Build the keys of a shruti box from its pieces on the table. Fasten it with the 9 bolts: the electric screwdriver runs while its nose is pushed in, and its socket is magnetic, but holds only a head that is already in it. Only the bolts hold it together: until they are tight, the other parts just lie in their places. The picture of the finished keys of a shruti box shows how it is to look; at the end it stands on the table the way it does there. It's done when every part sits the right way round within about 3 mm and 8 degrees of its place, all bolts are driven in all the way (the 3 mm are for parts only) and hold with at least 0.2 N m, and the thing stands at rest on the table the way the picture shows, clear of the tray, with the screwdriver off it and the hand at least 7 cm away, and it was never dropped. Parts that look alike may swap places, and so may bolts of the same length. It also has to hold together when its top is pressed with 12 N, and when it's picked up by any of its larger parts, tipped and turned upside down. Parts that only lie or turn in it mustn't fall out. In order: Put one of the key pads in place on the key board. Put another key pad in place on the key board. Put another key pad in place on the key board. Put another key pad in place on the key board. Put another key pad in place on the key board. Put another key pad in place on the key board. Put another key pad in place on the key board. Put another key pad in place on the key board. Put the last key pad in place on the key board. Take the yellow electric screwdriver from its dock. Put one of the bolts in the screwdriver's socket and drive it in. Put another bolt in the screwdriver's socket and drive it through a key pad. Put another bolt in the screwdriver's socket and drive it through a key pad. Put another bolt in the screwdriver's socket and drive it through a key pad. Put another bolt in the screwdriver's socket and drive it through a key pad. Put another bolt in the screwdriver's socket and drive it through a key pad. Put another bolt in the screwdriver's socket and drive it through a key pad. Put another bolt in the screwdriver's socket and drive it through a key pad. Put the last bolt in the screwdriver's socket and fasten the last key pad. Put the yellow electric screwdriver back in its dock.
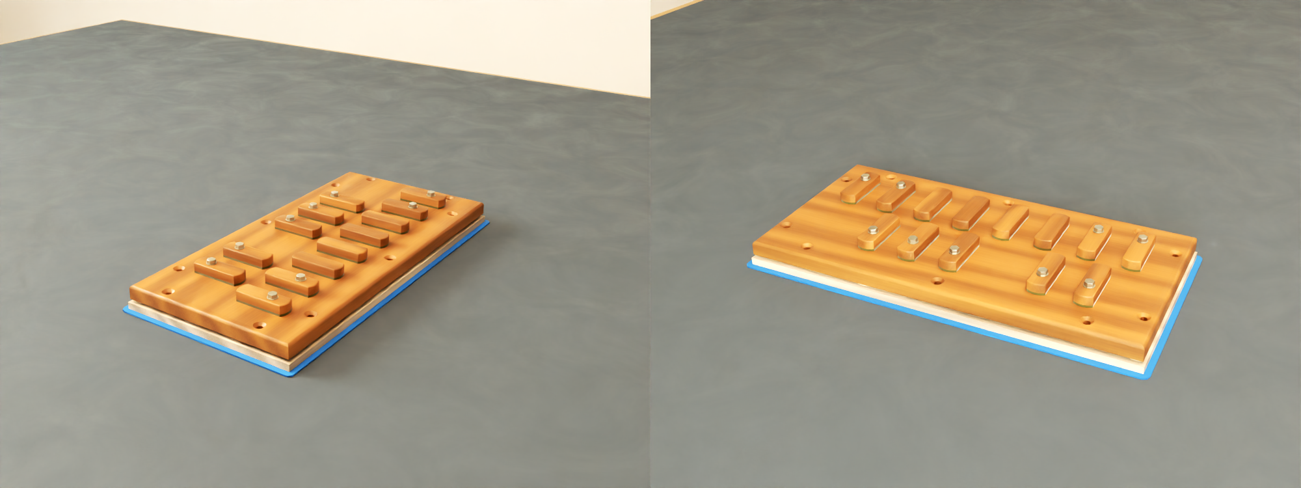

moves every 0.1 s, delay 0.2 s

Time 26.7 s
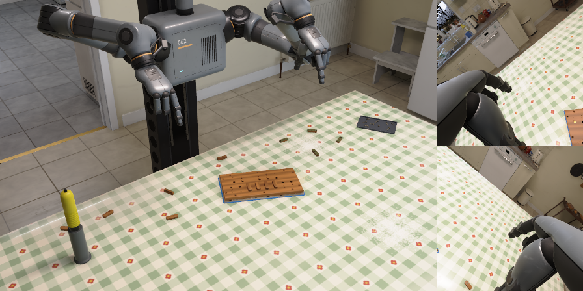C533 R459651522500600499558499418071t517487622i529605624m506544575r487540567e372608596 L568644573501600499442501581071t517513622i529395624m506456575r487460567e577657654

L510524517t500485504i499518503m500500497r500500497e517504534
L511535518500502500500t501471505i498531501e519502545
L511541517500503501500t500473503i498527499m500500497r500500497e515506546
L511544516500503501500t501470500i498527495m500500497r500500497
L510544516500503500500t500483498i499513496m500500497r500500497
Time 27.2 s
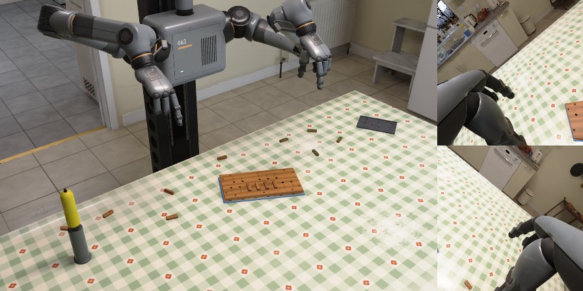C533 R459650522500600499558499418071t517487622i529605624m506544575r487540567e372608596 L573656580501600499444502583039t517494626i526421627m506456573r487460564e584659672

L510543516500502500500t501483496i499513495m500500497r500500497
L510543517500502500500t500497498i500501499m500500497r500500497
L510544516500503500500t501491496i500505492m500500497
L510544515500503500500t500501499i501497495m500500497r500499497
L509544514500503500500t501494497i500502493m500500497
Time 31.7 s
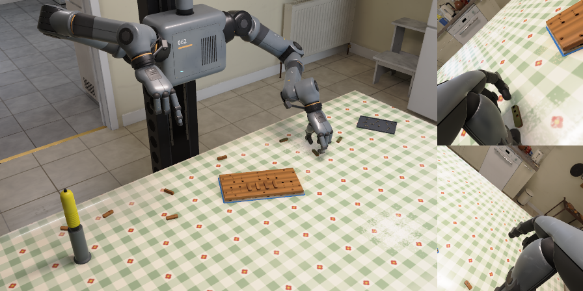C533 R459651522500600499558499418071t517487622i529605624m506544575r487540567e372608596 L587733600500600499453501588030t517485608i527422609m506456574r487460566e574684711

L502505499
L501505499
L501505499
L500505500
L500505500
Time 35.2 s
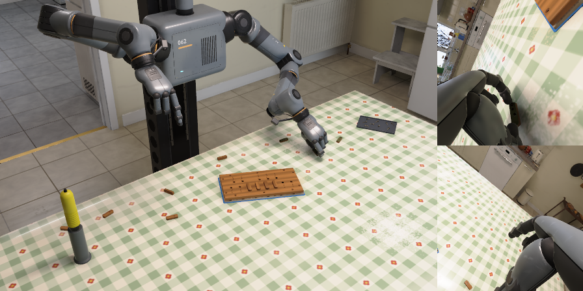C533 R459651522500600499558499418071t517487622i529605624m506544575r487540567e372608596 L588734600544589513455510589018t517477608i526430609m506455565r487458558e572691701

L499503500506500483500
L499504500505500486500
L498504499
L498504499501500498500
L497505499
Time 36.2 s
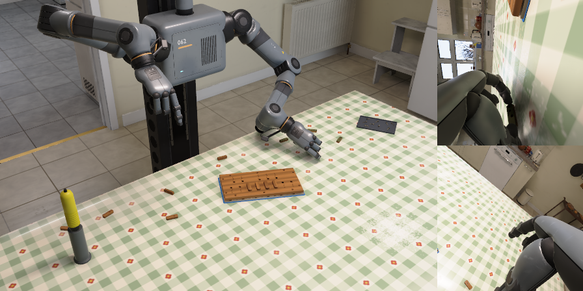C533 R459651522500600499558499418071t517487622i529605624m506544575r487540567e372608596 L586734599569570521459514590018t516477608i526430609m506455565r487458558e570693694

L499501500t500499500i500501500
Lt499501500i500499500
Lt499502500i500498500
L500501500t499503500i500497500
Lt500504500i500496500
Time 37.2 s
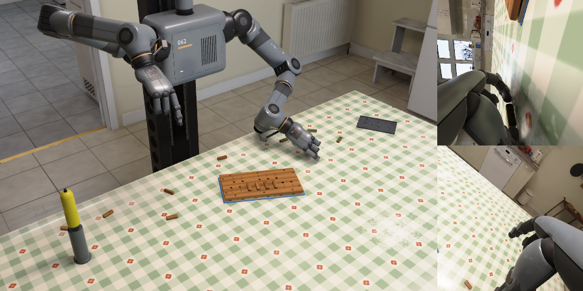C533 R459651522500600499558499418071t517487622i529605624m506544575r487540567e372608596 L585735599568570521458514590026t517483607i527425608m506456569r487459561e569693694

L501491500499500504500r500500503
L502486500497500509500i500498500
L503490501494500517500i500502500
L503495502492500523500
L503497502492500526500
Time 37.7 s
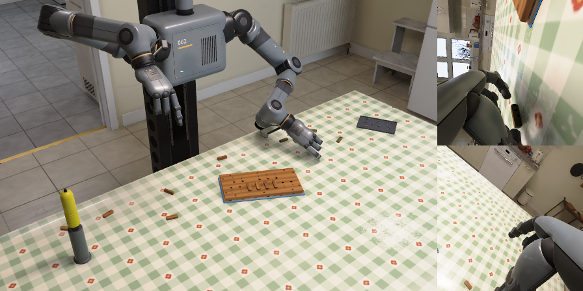C533 R459651522500600499558499418071t517487622i529605624m506544575r487540567e372608596 L586732599561577518457512590032t518486608i527419609m506456575r487460566e571692697

L503497501491500526500i500501500
L504498500491500526500e504491519
L504498501492500524500
L503498501493500521500
L502499501494500515500
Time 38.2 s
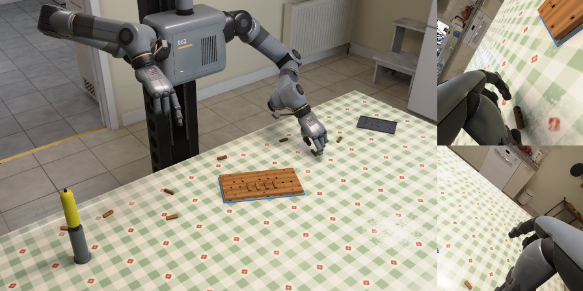C533 R459651522500600499558499418071t517487622i529605624m506544575r487540567e372608596 L586732599518598505453505588030t518486608i527421609m506456575r487460566e572688707

L502499500497499507500
L500500500
L500500500500500500500
hold
L500500500
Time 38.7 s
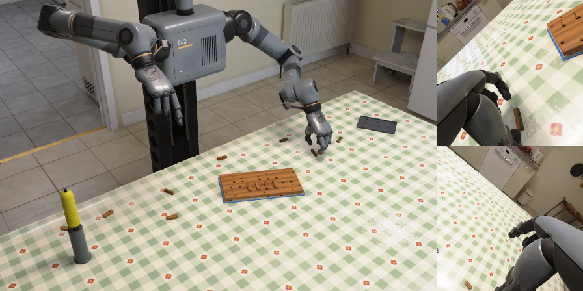C533 R459651522500600499558499418071t517487622i529605624m506544575r487540567e372608596 L586732599500600498452502588030t518486608i527421609m506456575r487460566e572687710

hold
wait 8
L501500501t500496499i500505499
L504502503500498500500t500495499
L507504504500496500500t500491499i499509500
L508505503500496500500t500493500i500503500
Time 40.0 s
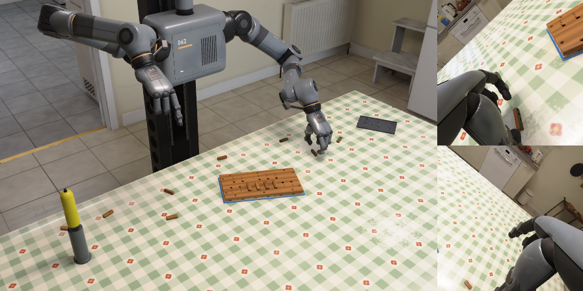C533 R459651522500600499558499418071t517487622i529605624m506544575r487540567e372608596 L586732599500600498452502588028t518484608i527424609m506456575r487460566e572687710

L507506503500497500500t500495499i500505499m500500499r500500499
L504508502500498500500t501489497i499511495m500500497r500500497
L502509501t502483494i499517492
L500507500t502482494i499517492m500500497r500500497
L499504500t501486495i499512496m500500497r500500497
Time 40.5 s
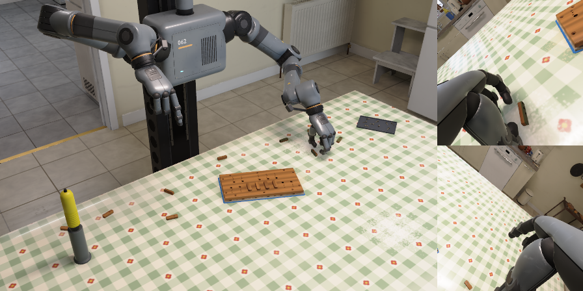C533 R459651522500600499558499418071t517487622i529605624m506544575r487540567e372608596 L589735600500600498447502585010t518472606i526435606m506456573r487459565e571689711

L497501499t500492498i499507500m500500497r500500497
L496499499t500495499i500504501
L495498499t500502502i500499502m500500501r500500501
L495498498t499510504i501491504m500500505r500500505
L495498498t499514503i501486505m500500506r500500506
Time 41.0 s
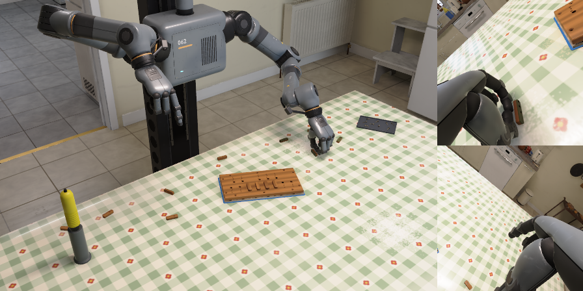C533 R459651522500600499558499418071t517487622i529605624m506544575r487540567e372608596 L588736600500600498447502585000t519459603i525447604m506456569r487459561e571689710

L496498498t499509503i501492504
L496498499t499509502i501492502r500500502
L495498499i500496500
L496497499t500508502i501493500
L497496499500501500500t500503500i500497500
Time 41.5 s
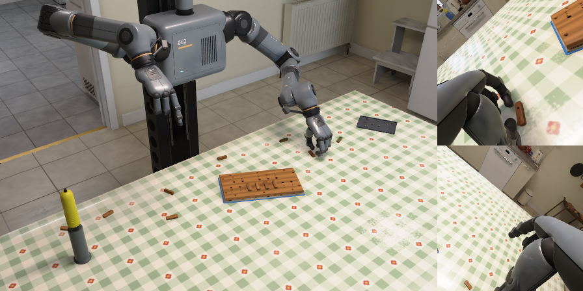C533 R459651522500600499558499418071t517487622i529605624m506544575r487540567e372608596 L586735599501600498447502585011t517472607i526434609m506456575r487460567e570690710

L496495498500504500500t500507500i501493500
L496494498500505500500t500509501i501492500
L498496499500504500500t500508501
Lt500504500
Lt500501499
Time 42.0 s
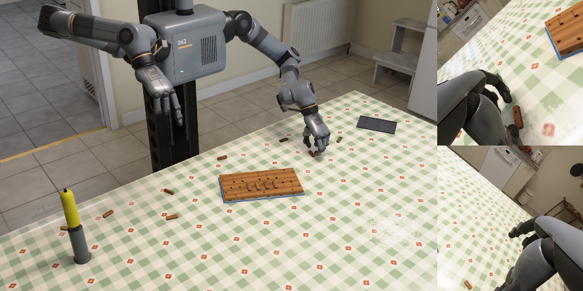C533 R459651522500600499558499418071t517487622i529605624m506544575r487540567e372608596 L584733598501600498452502588026t517483609i527424609m506456575r487460567e571689709

hold
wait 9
L500502500
L500504500
L500505500
L500505499
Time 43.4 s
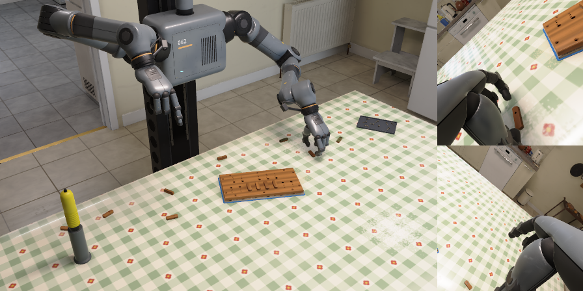C533 R459651522500600499558499418071t517487622i529605624m506544575r487540567e372608596 L584734598500600498452502588029t517485608i527422609m506456575r487460567e571689709

L500505499
L500505500
L500505500
L500505500
L500505500
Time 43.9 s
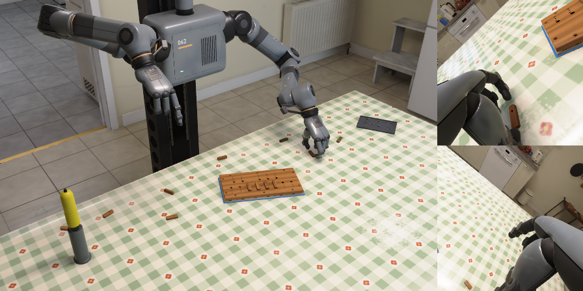C533 R459651522500600499558499418071t517487622i529605624m506544575r487540567e372608596 L584737598500600498452502588029t517485608i527422609m506456575r487460567e570690709

L500505500
L500505501
L500500500
hold
Lt500501500
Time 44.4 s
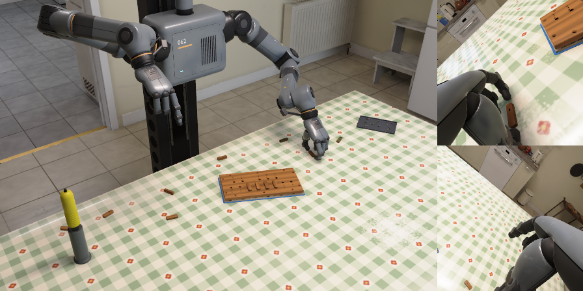C533 R459651523500600499558499418071t517487622i529605624m506544575r487540567e372608596 L584738598500600498452502588029t517485608i527422609m506456575r487460567e570690709

hold
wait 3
Lt500497500i500503500
Lt500496499i500504499m500500499r500500499
L500501500t500491499i499508498m500500497r500500497
Lt501488498i499511497
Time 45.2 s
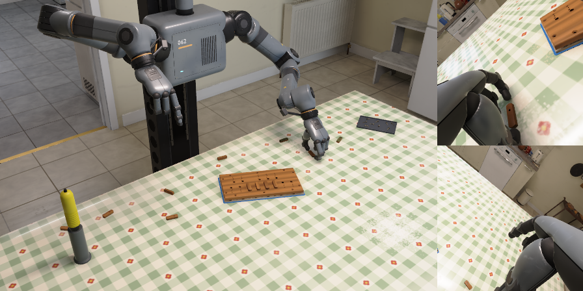C533 R459651522500600499558499418071t517487622i529605624m506544575r487540567e372608596 L584738598500600498452502588027t517484608i527424609m506456575r487460567e570690709

Lm500500497r500500497
Lt501491498i500508498m500500497r500500497
Lm500500497r500500497
Lt501491498i499508498m500500497r500500497
Lt501490497i499509497m500500497r500500497
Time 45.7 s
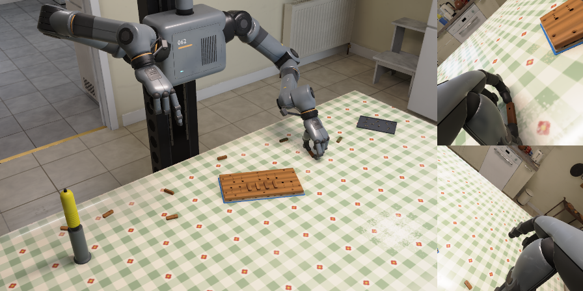C533 R459651522500600499558499418071t517487622i529605624m506544575r487540567e372608596 L584738598500600498452502588018t517477607i526429608m506456570r487460562e570691709

L500498500i499510497m500500497
L500496500m500500497r500499497
L501492500m500500497
L500489501m500500497
L499488500m500499498r500499499
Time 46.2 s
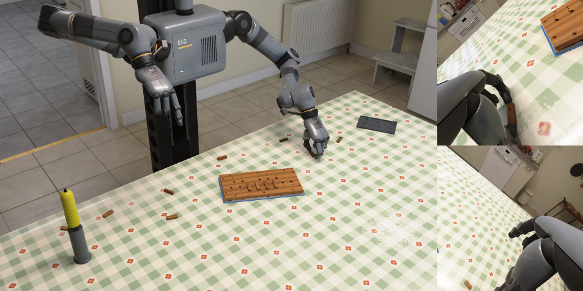C533 R459651522500600499558499418071t517487622i529605624m506544575r487540567e372608596 L584736598500600498452502588017t516477608i526430608m506456565r487459558e570690709

L499490499t503490497
Lr500499499
hold
hold
hold
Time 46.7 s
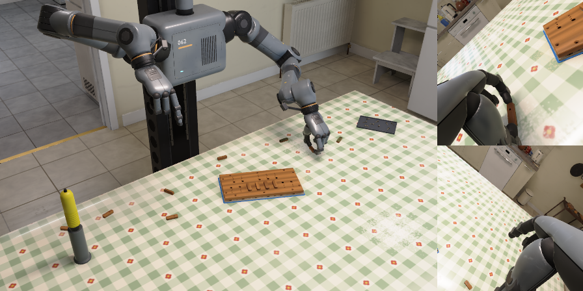C533 R459651522500600499558499418071t517487622i529605624m506544575r487540567e372608596 L584732598500600498452502588018t517477608i526430608m506455563r486458556e571689709

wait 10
L500498500
L498488497
L495477492
L489471481500501500500
L483470470501503500500
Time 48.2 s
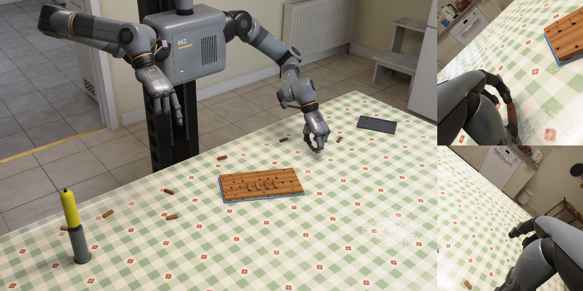C533 R459651522500600499558499418071t517487622i529605624m506544575r487540567e372608596 L583727596500600498452502588018t517477608i526430608m506455563r486457556e572688707

L479479462501504501500
L477490457501504501500
L476496455501504500500
L475498456501504500500
L475500456501504500500
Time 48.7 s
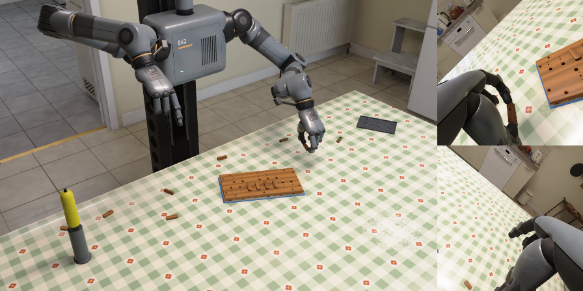C533 R459651522500600499558499418071t517487622i529605624m506544575r487540567e372608596 L572718576500600500458500591018t517477608i526430608m506455563r486457556e573689684

L476502456500504500500
L477509458500504500500e487495461
L479517462500503500500
L486523474500502500500
L493525486
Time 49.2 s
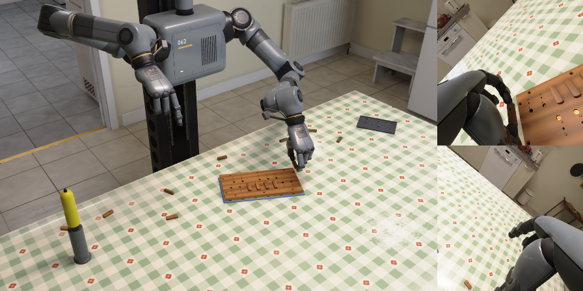C533 R459651522500600499558499418071t517487622i529605624m506544575r487540567e372608596 L559722553499600502465498594018t517477608i526430608m506455563r486457556e566687661

L498518495
hold
hold
hold
L500500500
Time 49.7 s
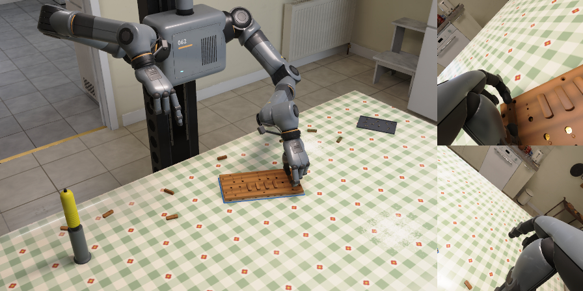C533 R459651522500600499558499418071t517487622i529605624m506544575r487540567e372608596 L557729549499600502466498594018t517477608i526430608m506455563r486457556e563688659

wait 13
L501501500
L504505501500499500500t503490497
L505507502500498500500
L503506502
L501504501
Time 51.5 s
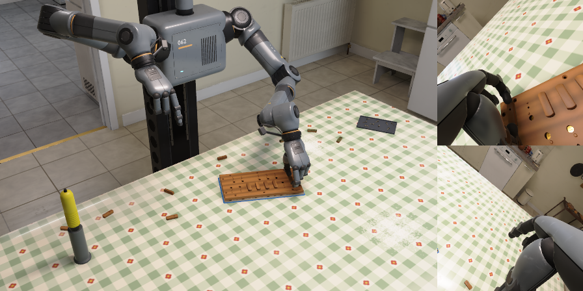C533 R459651522500600499558499418071t517487622i529605624m506544575r487540567e372608596 L558731550499600502464498593018t517477608i526430608m506455563r486457556e563689659

L501503500
L500502500
L500502501
hold
hold
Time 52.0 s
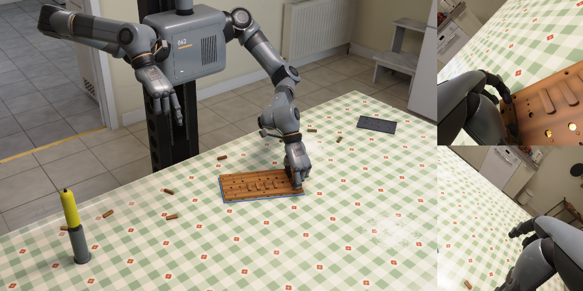C533 R459651522500600499558499418071t517487622i529605624m506544575r487540567e372608596 L559732550499600502464498593018t517477608i526430608m506455563r486457556e562689660

hold
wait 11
Lt501493498i499507498
Lt500498499i500502499
Lt500501500i500499500
Lt500502500i500498500
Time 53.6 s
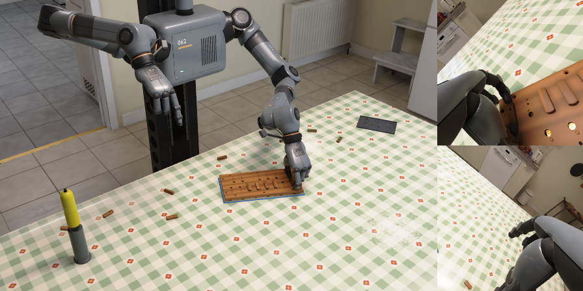C533 R459651522500600499558499418071t517487622i529605624m506544575r487540567e372608596 L559732550499600502464498593018t517477608i526430608m506455563r486457556e562689660

Lt500503500i500498500
Lt500503500i500498500
Lt500503500i500497500
L500500500
Lt500502500m500500501r500500501
